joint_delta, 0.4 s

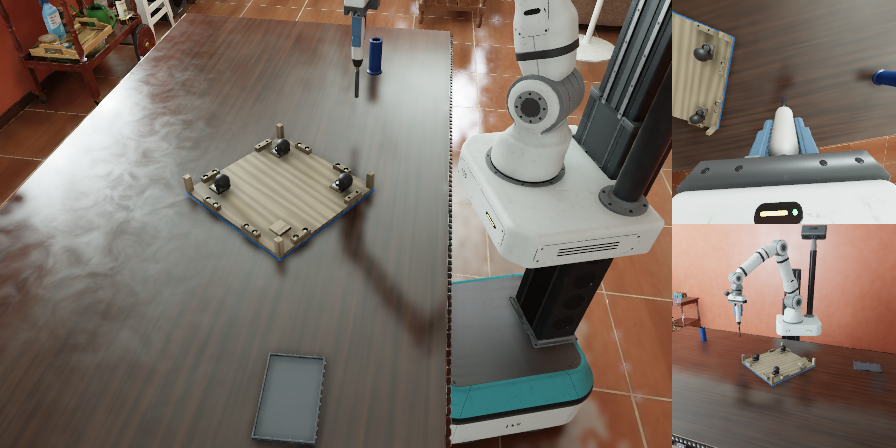R joints 52 16 108 0 56 -26, 349 -375 238, 0 1 -100, -44 -90 -1, 30. Torso joints 455. Base. Camera 612 829 776, -13 -72 -68, -99 17 0

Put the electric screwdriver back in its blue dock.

R592561378498558567470 B500500500
